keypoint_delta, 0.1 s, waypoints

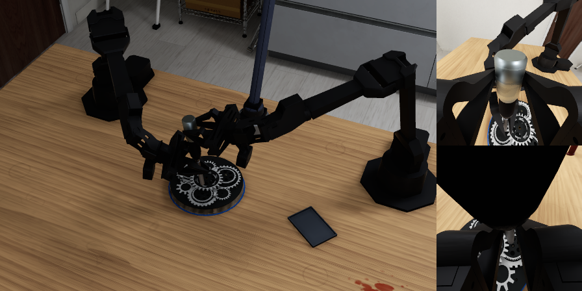R -53 1109 1103, 85 52 -9, -11 2 -99, 11. L -82 967 1104, -88 31 37, 37 -5 93, 35. Camera 1231, -1 68 73, 100 1 0

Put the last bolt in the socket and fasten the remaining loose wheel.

R500500499499501492501501512 L500500499497501493503499511
